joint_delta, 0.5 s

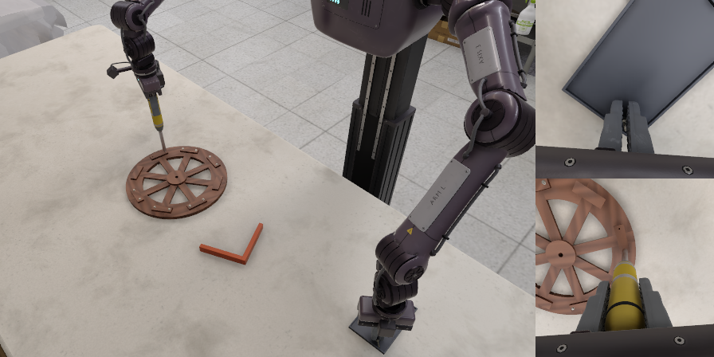R joints 46 72 -65 84 -72 -10 116, 424 -458 951, -1 0 -100, -32 -95 0, 29. L joints 64 44 -123 59 -36 7 -27, 448 403 776, 0 0 -100, -63 78 0, 5. Torso joints 896. Base. Camera 950 569 1739, -50 -51 -70, -71 70 -1

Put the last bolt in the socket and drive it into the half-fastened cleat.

R497498498498506498499471 L514507476531513490521514 T499 B500500500
